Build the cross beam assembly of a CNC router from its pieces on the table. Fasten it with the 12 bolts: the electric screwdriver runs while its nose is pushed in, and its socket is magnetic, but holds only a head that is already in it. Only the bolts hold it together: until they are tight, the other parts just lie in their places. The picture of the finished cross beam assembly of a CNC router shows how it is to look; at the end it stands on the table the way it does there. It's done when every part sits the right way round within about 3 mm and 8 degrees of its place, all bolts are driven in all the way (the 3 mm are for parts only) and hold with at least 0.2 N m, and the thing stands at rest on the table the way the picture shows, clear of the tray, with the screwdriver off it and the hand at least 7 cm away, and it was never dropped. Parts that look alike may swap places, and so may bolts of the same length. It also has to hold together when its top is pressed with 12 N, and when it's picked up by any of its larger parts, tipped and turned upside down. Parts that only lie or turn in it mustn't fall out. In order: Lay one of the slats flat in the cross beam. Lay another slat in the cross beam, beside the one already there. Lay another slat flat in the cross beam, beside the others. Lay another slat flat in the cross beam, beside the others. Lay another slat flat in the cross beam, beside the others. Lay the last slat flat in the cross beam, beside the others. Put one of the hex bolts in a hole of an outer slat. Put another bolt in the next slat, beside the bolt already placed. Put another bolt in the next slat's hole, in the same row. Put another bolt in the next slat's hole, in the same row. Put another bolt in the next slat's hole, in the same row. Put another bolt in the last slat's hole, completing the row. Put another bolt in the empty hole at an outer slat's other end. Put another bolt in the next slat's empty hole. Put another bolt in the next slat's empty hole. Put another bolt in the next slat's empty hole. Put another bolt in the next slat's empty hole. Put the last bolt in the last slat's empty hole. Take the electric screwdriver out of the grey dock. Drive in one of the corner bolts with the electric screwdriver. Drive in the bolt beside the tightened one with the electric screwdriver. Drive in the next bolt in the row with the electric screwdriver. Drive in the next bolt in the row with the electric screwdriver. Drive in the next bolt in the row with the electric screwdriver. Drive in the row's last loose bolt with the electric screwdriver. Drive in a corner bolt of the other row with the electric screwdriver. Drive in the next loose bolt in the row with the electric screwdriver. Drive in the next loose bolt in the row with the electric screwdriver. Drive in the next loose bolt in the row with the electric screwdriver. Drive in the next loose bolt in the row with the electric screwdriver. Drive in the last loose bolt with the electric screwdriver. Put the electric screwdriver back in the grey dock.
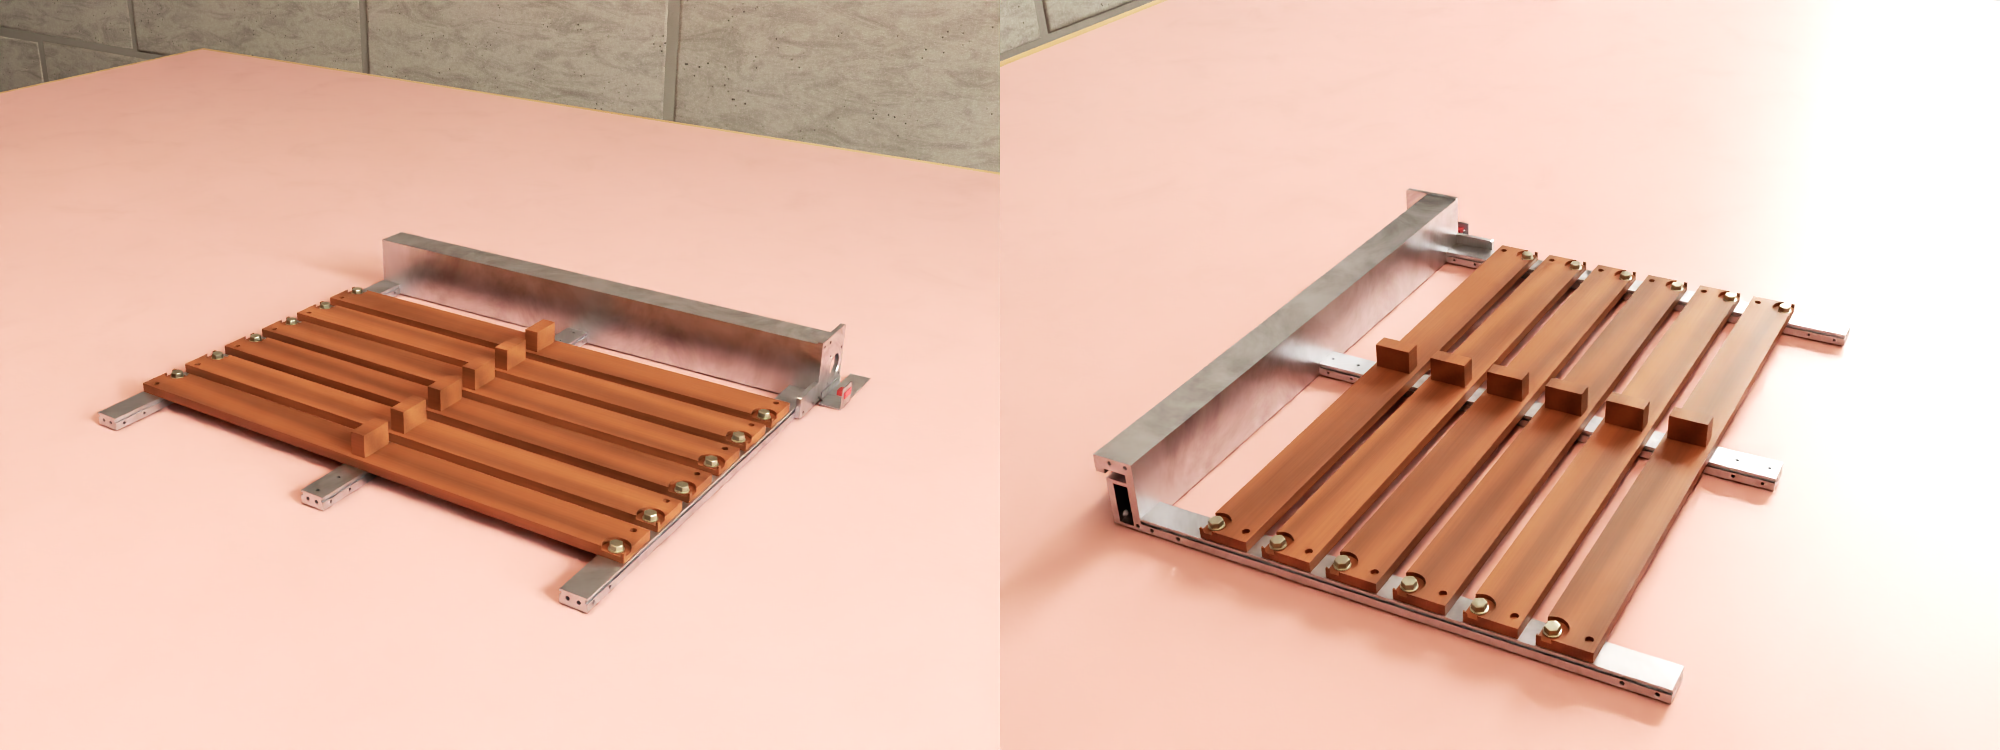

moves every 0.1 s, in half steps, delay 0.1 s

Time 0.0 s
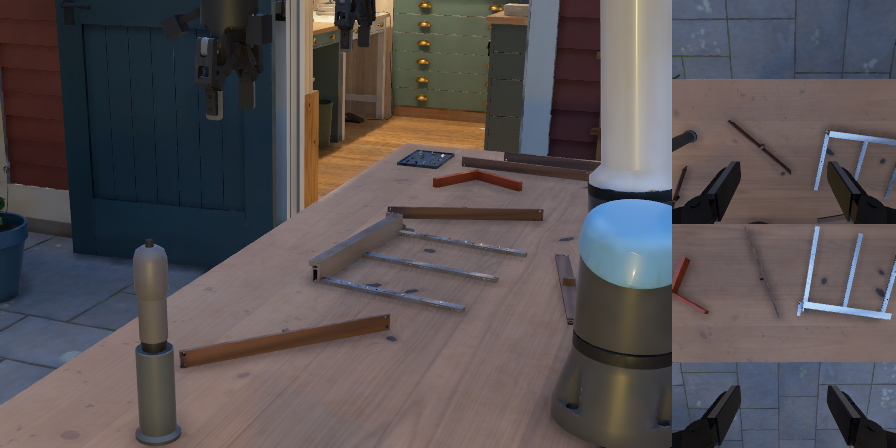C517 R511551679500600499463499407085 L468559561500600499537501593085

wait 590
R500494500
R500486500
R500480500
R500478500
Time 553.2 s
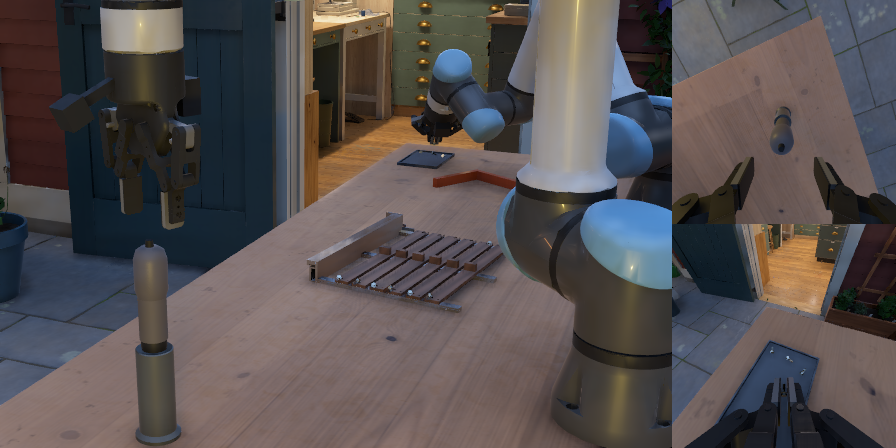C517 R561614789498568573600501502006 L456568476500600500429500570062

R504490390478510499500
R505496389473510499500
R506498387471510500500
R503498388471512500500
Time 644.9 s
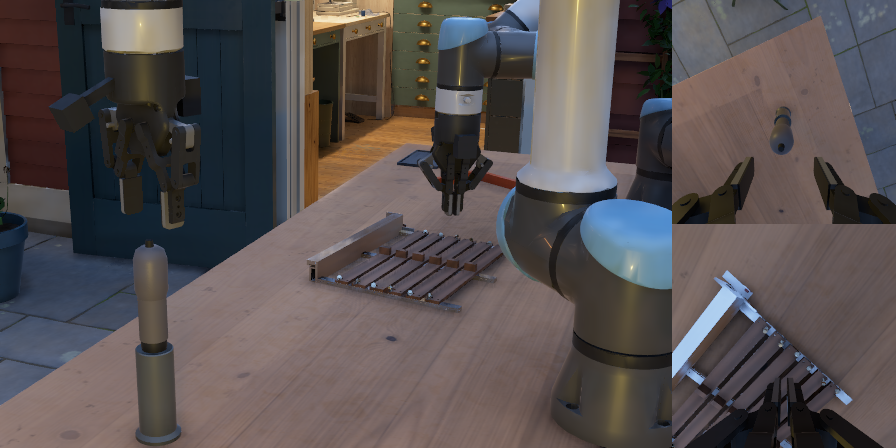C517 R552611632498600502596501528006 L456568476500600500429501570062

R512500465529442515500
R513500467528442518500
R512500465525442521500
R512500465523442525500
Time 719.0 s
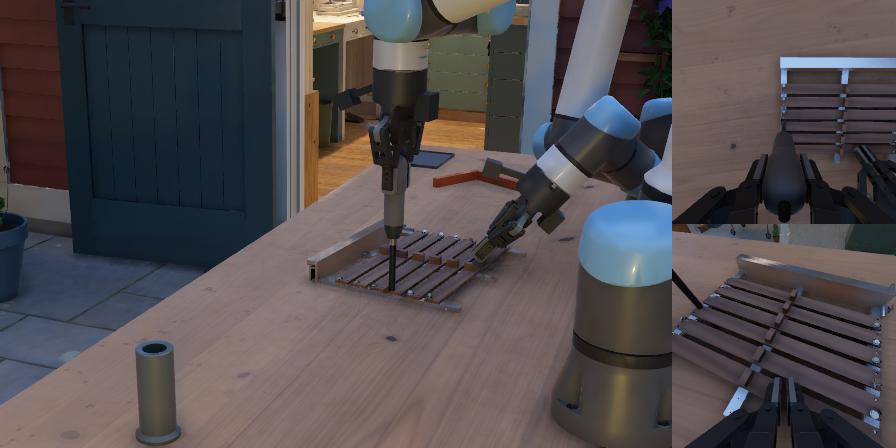C517 R561622607436576507511501599006 L524586575500600499550501587034

hold
hold
hold
L500508500
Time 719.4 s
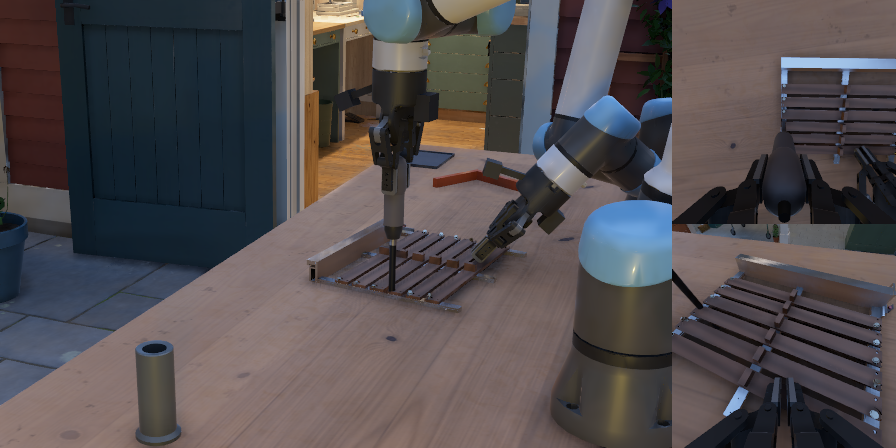C517 R561622607436576507511501599006 L524586575500600499549501587034

hold
hold
hold
hold
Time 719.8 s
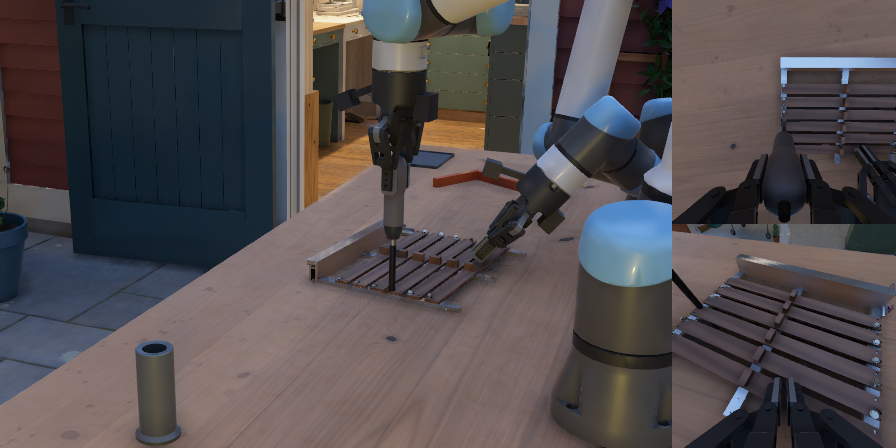C517 R561622607436576507511501599006 L524586575500600499550501587034

hold
hold
hold
hold
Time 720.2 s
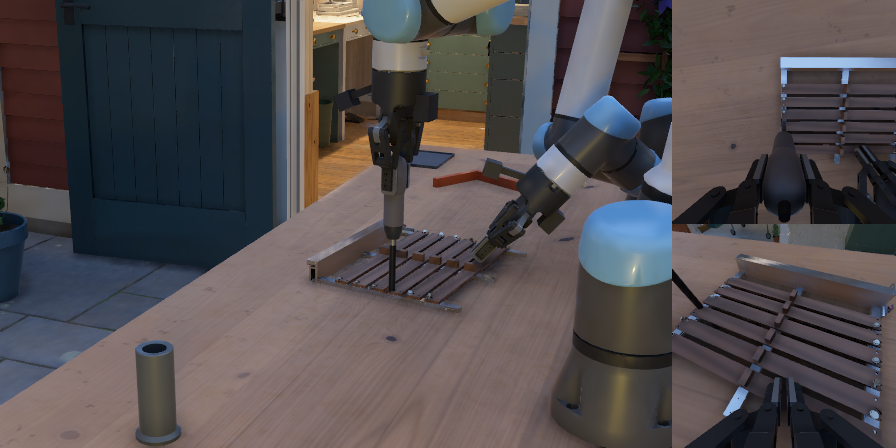C517 R561622607436576507511501599006 L524586575500600499550501587034

hold
hold
hold
hold
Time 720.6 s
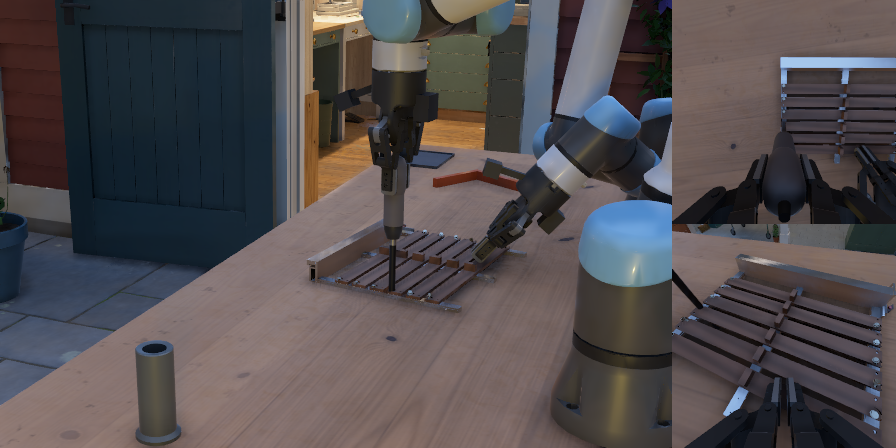C517 R561622607436576507511501599006 L524586575500600499550501587034

hold
hold
hold
hold
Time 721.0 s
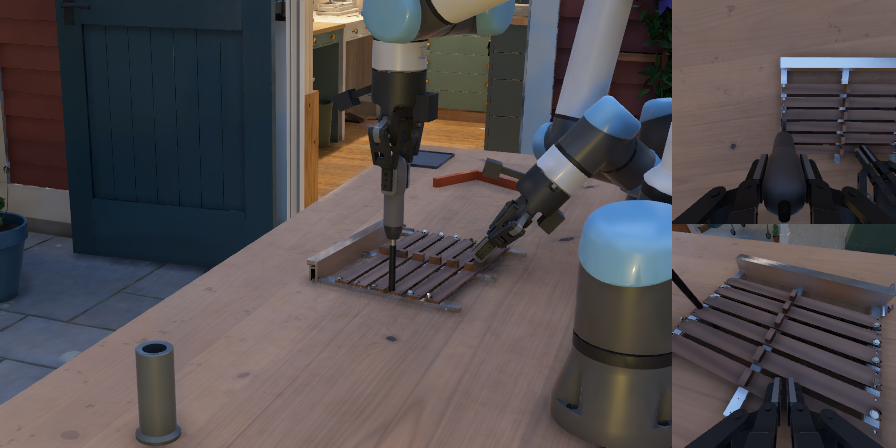C517 R561622607436576507511501599006 L524586575500600499550501587034

hold
hold
hold
hold
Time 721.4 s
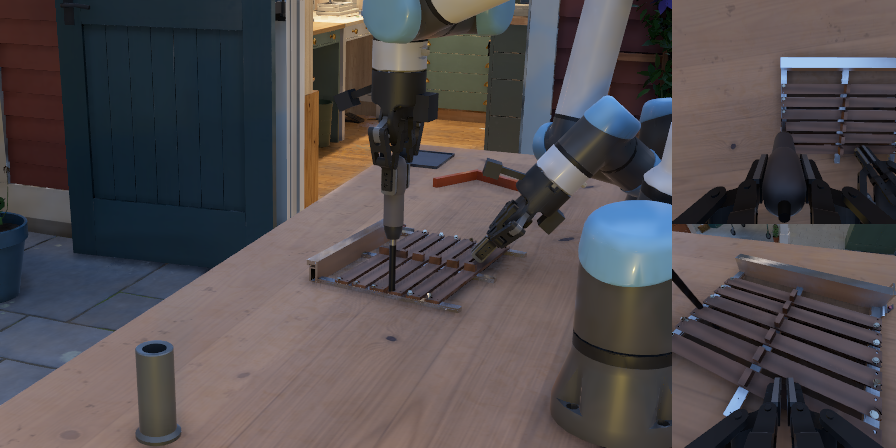C517 R561622607436576507511501599006 L524586575500600499550501587034

hold
hold
hold
hold
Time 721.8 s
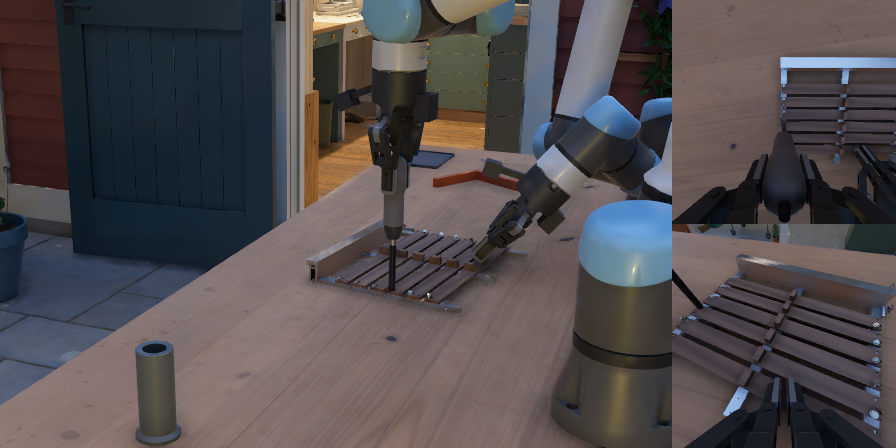C517 R561622607436576507511501599006 L524586575500600499550501587034

hold
hold
hold
hold
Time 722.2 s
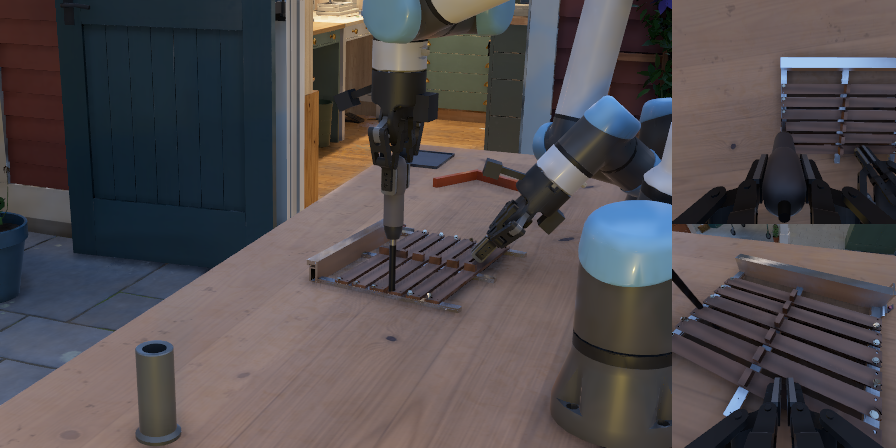C517 R561622607436576507511501599006 L524586575500600499550501587034

hold
hold
hold
hold
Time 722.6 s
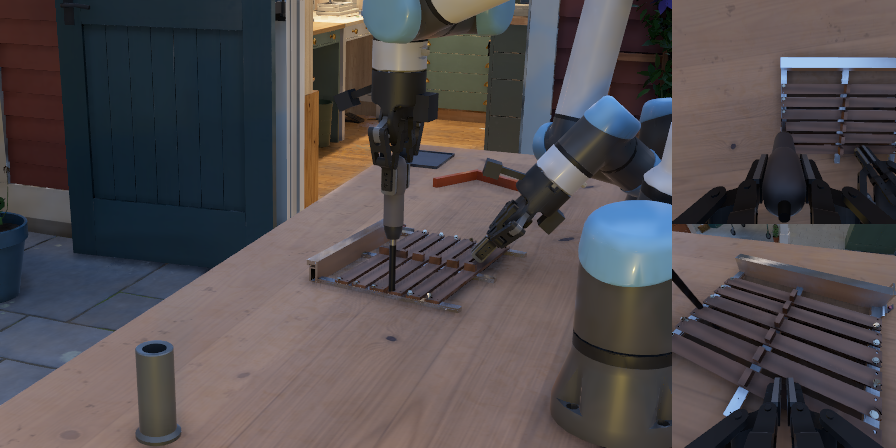C517 R561622607436576507511501599006 L524586575500600499550501587034

hold
hold
hold
hold
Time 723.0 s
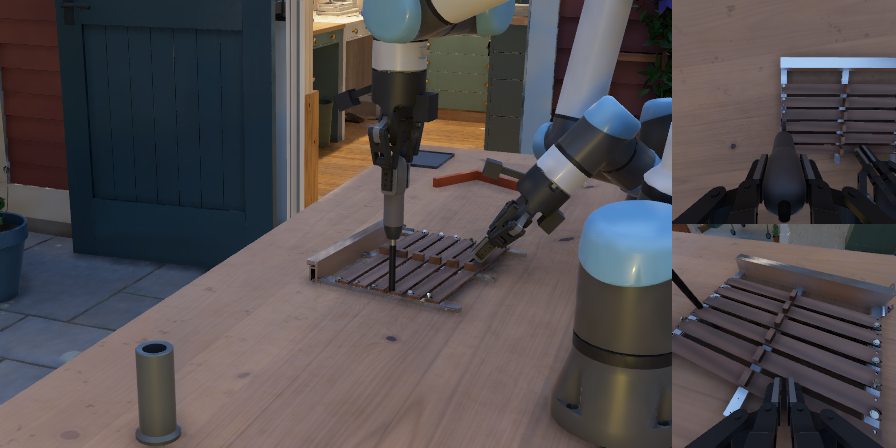C517 R561622607436576507511501599006 L524586575500600499550501587034

hold
hold
hold
hold
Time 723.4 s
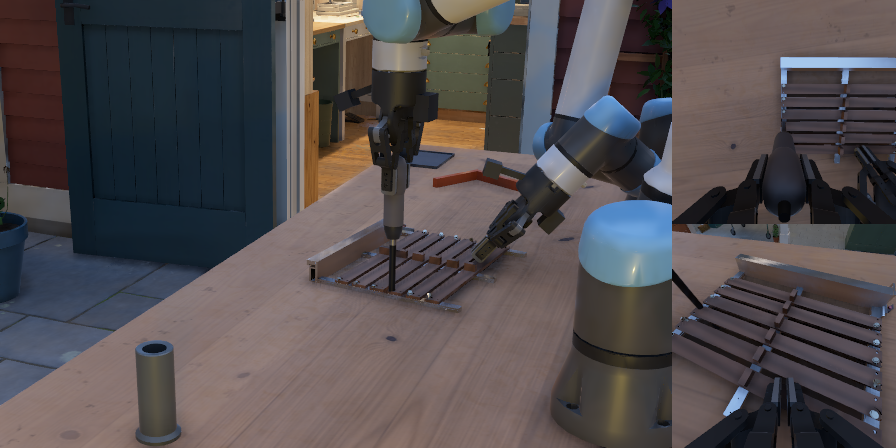C517 R561622607436576507511501599006 L524586575500600499550501587034

hold
hold
hold
hold
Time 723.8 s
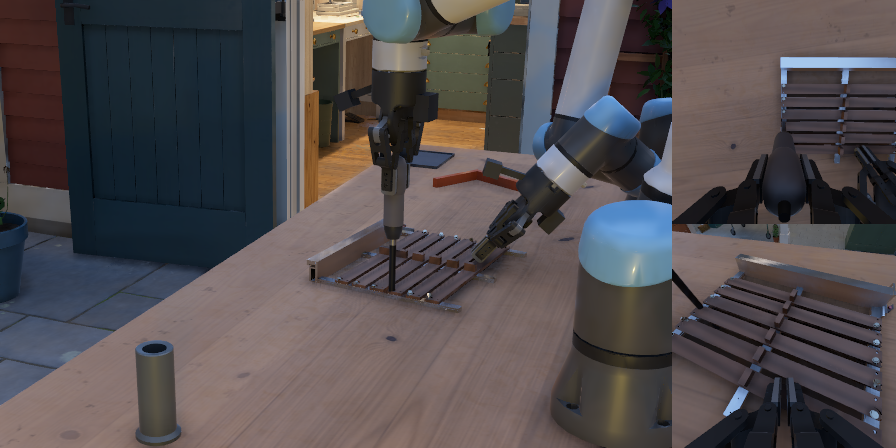C517 R561622607436576507511501599006 L524586575500600499550501587034

hold
hold
hold
hold
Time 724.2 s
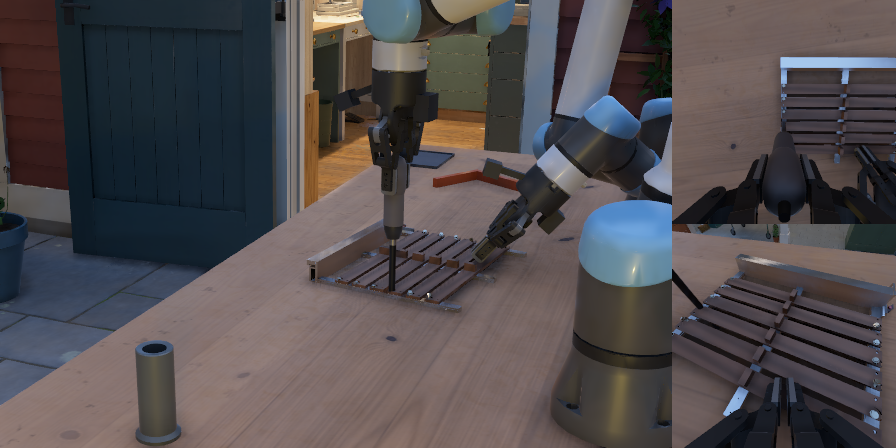C517 R561622607436576507511501599006 L524586575500600499550501587034

hold
hold
hold
hold
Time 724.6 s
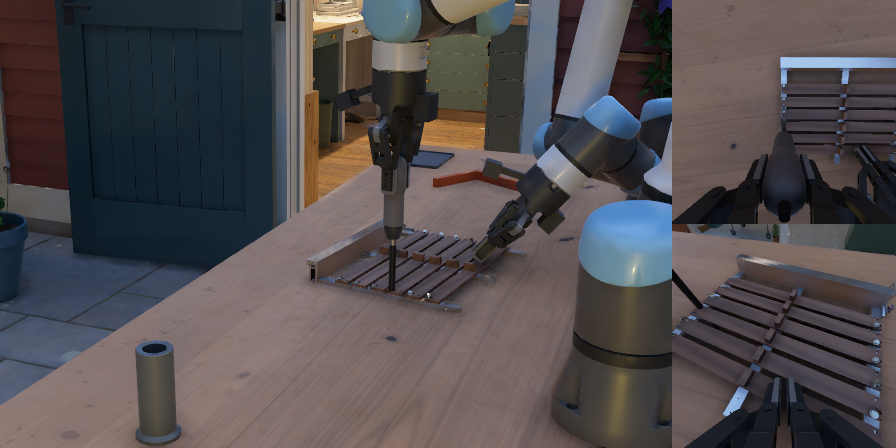C517 R561622607436576507511501599006 L524586575500600499550501587034

hold
hold
L502502499
L502496499
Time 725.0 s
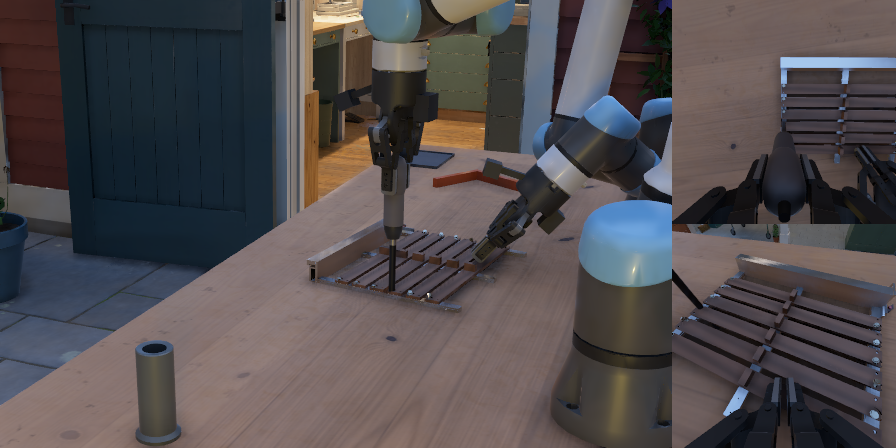C517 R561622607436576507511501599006 L524586575500600499550501587034

L499486498
L501480497
L510478493
L517484490
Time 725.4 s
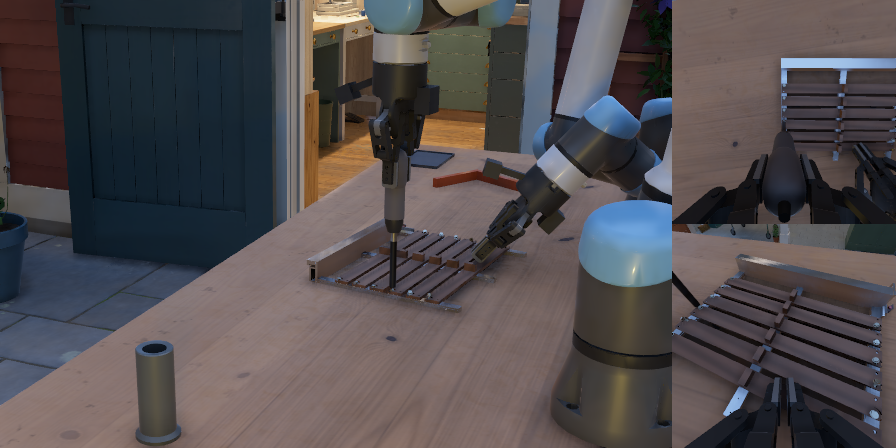C517 R561622607436576507511501599006 L524583575500600499550501587034

L518490491
L516496492
L510496493
L506496495
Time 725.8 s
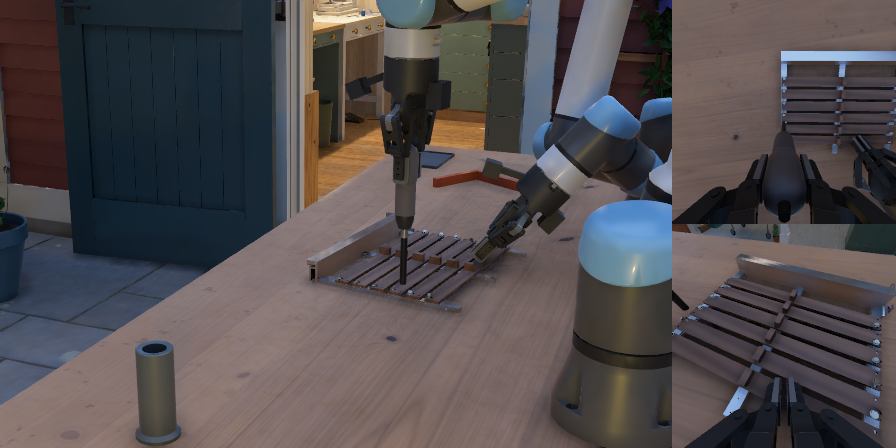C517 R561622607436576507511501599006 L528581573500600499550501587034

L502498499
L500500500
hold
hold
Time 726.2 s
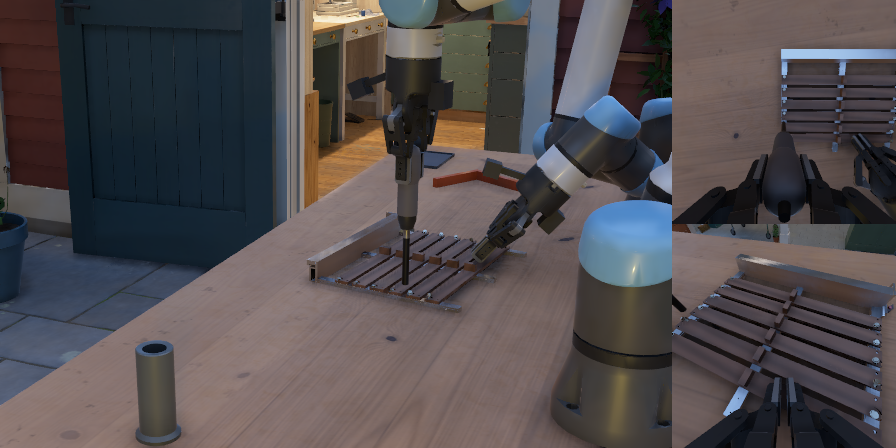C517 R561622607436576507511501599006 L528581572500600499550501587034

hold
hold
hold
hold
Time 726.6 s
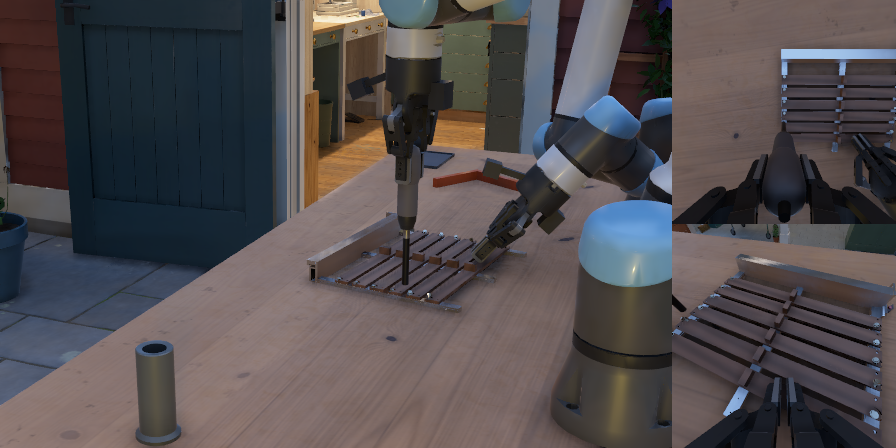C517 R561622607436576507511501599006 L528581572500600499550501587034

hold
hold
hold
hold
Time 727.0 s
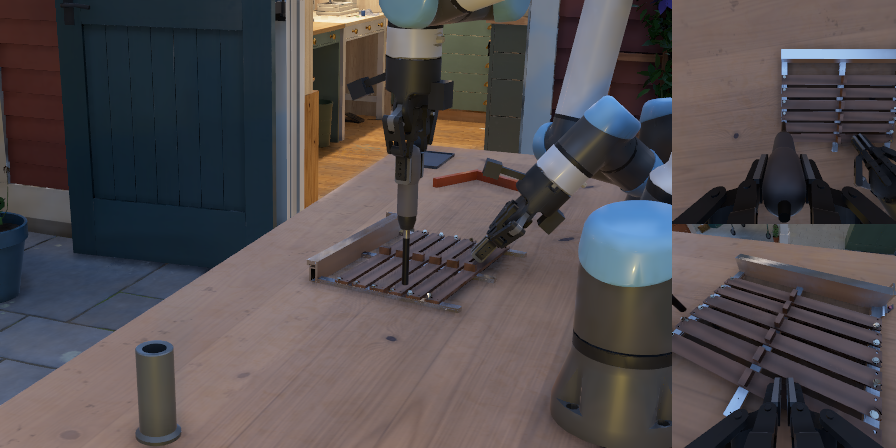C517 R561622607436576507511501599006 L528581572500600499550501587034

hold
hold
hold
hold
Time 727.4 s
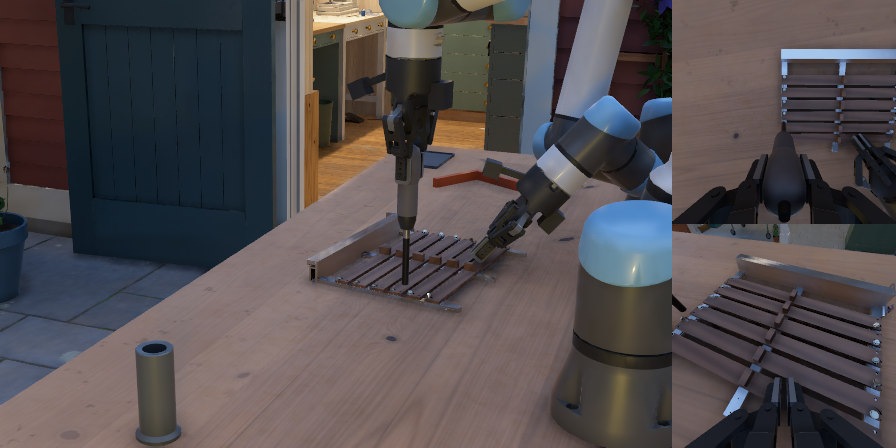C517 R561622607436576507511501599006 L528581572500600499550501587034

hold
hold
hold
hold
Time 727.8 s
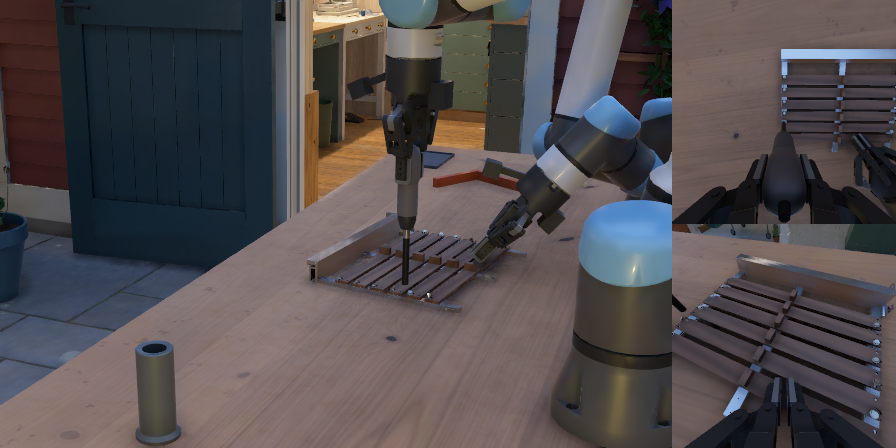C517 R561622607436576507511501599006 L528581572500600499550501587034

hold
hold
hold
hold
